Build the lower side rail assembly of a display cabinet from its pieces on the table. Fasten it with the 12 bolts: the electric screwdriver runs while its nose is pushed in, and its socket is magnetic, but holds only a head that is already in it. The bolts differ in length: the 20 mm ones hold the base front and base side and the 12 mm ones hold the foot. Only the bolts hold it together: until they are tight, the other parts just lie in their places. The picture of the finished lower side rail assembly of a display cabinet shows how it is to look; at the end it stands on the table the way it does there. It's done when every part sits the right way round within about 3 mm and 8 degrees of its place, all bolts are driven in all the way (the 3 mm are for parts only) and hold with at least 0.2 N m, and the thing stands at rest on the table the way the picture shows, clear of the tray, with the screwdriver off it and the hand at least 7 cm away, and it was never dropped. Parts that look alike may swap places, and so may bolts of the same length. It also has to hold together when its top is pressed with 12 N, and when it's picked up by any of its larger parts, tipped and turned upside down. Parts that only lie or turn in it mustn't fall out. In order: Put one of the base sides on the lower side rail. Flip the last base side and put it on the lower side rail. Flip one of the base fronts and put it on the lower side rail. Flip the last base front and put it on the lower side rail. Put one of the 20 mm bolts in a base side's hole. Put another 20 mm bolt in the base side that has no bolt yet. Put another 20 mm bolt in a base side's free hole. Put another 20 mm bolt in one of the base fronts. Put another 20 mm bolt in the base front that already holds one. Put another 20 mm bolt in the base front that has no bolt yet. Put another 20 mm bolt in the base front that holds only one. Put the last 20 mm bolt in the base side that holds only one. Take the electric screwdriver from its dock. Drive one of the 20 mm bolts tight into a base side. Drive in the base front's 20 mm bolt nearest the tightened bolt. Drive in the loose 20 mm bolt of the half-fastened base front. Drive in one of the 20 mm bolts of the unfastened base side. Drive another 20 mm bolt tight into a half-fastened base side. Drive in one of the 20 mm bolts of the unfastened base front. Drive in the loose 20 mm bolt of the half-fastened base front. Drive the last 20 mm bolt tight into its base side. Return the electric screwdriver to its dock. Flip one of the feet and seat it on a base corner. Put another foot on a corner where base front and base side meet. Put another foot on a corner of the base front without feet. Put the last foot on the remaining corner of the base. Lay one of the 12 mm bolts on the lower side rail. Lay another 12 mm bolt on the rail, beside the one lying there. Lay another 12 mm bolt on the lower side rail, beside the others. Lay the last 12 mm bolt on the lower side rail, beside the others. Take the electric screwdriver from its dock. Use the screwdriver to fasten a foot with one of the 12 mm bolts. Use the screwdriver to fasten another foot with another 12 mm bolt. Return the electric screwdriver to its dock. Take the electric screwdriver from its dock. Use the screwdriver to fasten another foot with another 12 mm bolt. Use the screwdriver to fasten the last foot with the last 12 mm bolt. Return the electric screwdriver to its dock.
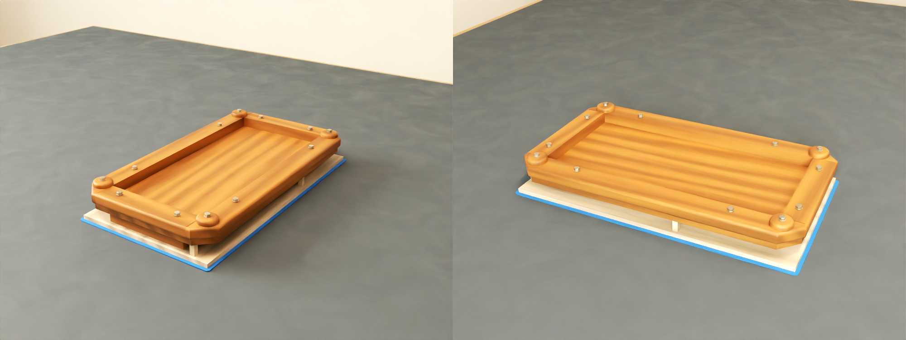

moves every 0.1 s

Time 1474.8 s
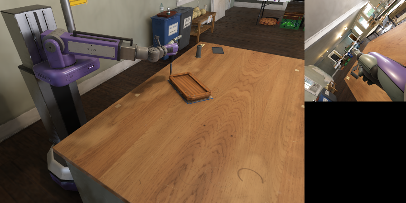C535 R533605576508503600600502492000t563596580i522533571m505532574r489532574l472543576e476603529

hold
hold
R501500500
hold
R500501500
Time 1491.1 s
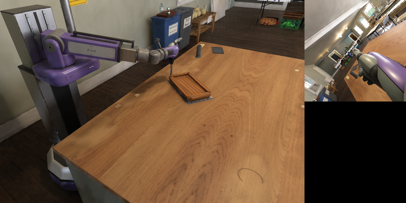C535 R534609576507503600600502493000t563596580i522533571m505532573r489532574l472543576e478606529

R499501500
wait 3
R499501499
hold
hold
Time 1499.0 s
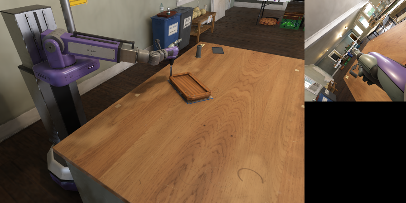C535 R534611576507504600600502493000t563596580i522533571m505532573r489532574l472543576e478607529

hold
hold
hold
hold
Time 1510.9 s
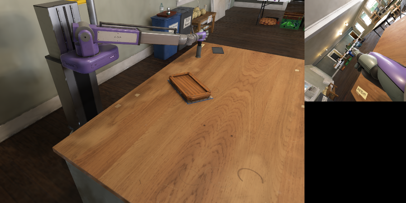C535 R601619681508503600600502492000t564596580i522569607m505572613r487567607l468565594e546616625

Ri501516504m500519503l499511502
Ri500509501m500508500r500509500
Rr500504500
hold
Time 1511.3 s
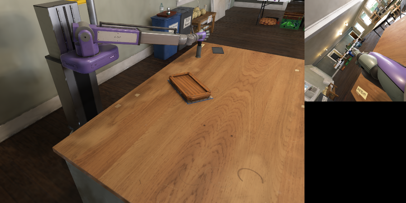C535 R601619681508503600600502492000t564596580i523588610m505593616r487587611l467576596e546616625

hold
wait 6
R499498495500500499500
R499498489
R499498485500500498500
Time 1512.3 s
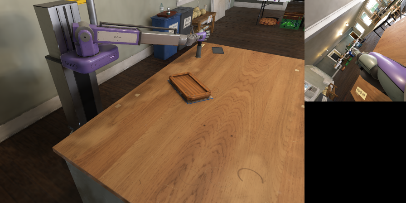C535 R601619679508503600600501492000t564596580i523589610m505593616r487587611l467576596e546616623

R499498485
R499498483
R500498480500499499500
R501498477
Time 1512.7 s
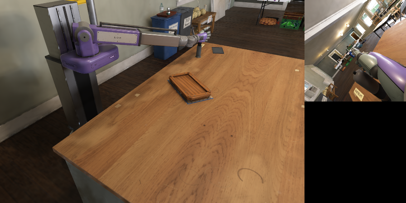C535 R601618671507503600600500493000t564596580i523589610m505593616r487587611l467576596e546616617

R503499475
R506498471
R509498468
R510498468
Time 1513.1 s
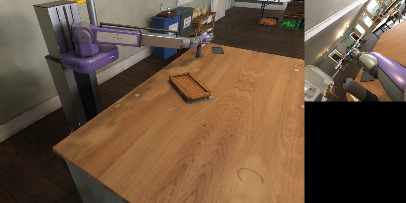C535 R604618660507503600600500493000t564596580i523589610m505593616r487587611l467576596e549616607

R509498472
R506498480
hold
hold
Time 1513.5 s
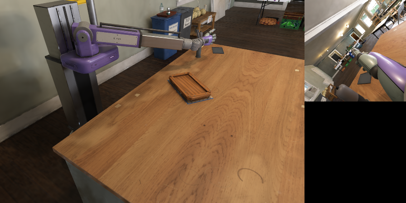C535 R607618653507503600600499493000t564596580i523589610m505593616r487587611l467576596e551616600

hold
hold
R499499499
hold
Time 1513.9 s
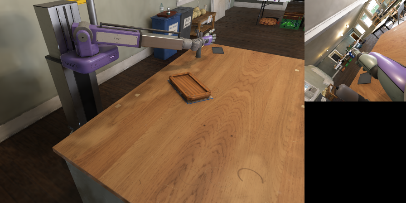C535 R607618653507503600600499493000t564596580i523589610m505593616r487587611l467576596e551616600

hold
hold
hold
hold
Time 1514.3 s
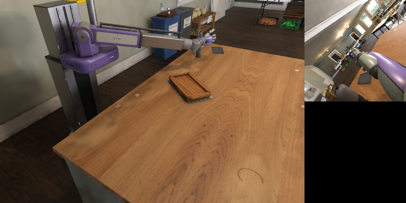C535 R607618653507503600600499493000t564596580i523589610m505593616r487587611l467576596e551616600

done
